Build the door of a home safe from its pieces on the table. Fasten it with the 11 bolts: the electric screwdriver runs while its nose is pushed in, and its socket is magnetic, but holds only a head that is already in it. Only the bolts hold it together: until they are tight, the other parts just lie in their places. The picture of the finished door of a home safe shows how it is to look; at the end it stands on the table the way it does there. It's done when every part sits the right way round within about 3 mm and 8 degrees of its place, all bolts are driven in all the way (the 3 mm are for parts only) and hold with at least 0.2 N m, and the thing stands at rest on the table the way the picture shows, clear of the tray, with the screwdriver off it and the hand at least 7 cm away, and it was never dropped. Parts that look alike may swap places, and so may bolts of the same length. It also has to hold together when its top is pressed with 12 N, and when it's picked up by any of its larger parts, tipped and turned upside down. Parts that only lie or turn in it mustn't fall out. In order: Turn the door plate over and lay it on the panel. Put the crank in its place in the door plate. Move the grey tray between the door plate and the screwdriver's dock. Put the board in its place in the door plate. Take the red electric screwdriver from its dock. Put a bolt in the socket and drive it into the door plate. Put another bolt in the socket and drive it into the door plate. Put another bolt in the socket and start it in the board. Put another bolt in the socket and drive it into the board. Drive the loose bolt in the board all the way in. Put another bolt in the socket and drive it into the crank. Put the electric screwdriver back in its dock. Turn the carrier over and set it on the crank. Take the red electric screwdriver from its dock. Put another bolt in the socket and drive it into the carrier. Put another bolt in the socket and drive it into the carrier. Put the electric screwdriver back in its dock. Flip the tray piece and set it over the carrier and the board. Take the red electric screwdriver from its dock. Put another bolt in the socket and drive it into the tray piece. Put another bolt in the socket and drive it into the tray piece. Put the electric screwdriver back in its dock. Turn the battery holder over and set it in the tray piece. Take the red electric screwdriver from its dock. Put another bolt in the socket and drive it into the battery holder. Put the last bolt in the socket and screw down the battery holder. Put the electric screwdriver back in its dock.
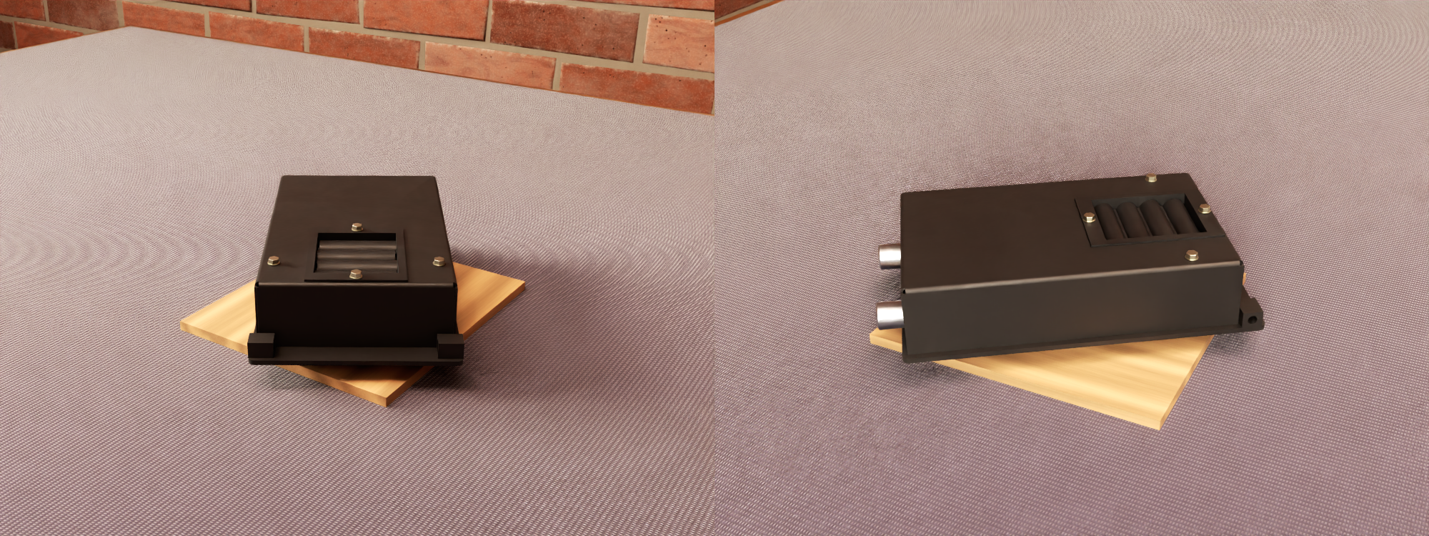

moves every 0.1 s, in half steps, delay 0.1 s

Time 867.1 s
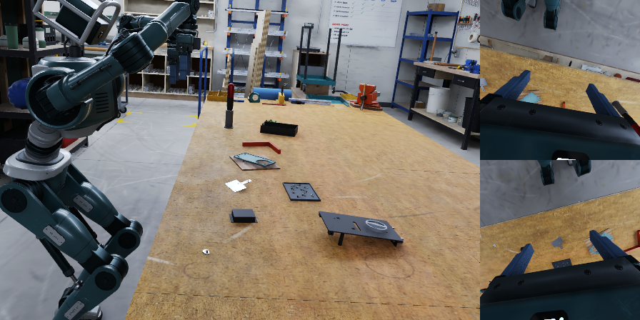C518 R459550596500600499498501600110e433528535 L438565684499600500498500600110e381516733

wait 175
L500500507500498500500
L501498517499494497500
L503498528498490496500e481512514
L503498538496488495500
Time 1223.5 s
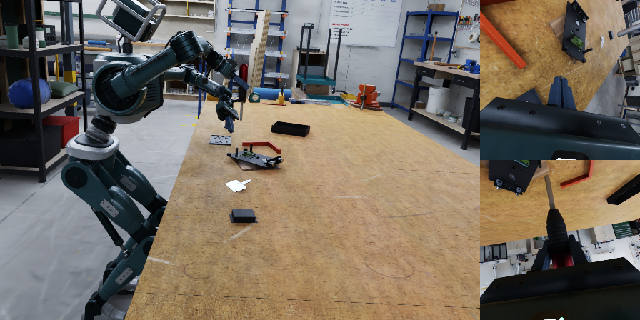C518 R511565673578560514482500598034e461526590 L498616702523559422437449442002e437570800

R493502529 L514480471479534431500
R490500544 L514480471480528432500
R487504552 L512482467485522440500
R488510550 L512482467488514453500
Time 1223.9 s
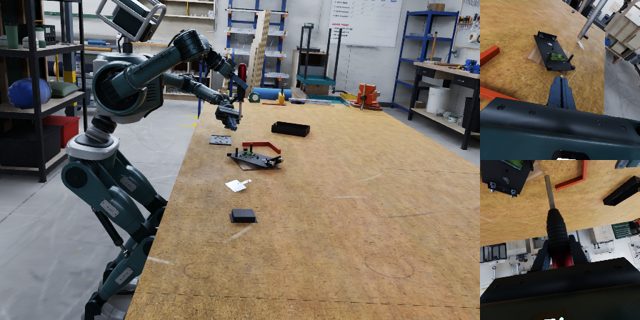C518 R509566682578560514482501598034e463525599 L501611695527532409406486468002e435585798

R493514536 L511484462494508470500
R497518519 L510488463498504484500
R497516508 L508492469499502494500
R498512503 L505496482
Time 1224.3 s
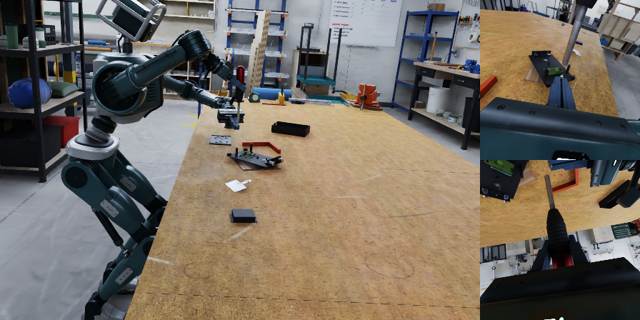C518 R508569687578560514482500598034e465525604 L503609688527525407404499472002e438589795

L501498491
hold
hold
hold
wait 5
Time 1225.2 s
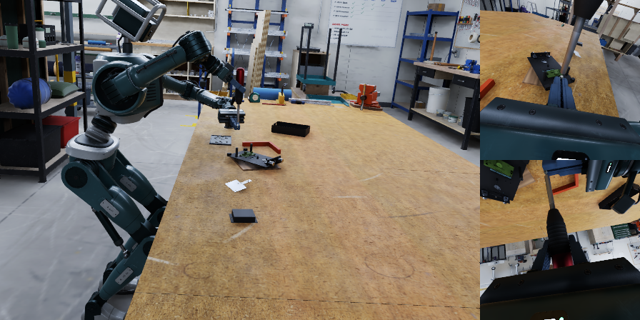C518 R508570687578560514482500598034e466526605 L504608686527524407404499472002e440590794

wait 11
R498500499
R498502499
R499504497
R499506497
R498506499
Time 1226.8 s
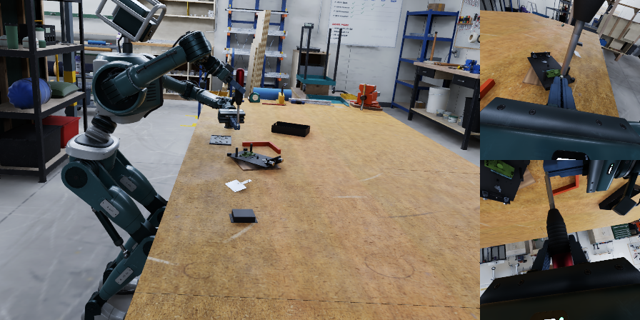C518 R508572687578560514482500598034e466526604 L504608686527524407404499472002e440589794

R500506500
R500504500
R500502500
hold
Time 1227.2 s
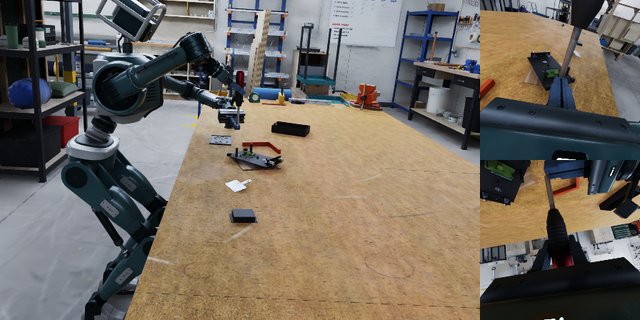C518 R508573687578560514482500598034e466527604 L503609686527524407404499472002e440589794

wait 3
R498500499
R498502499
R498506499
R498508499
R500508500 L500496500499500497500
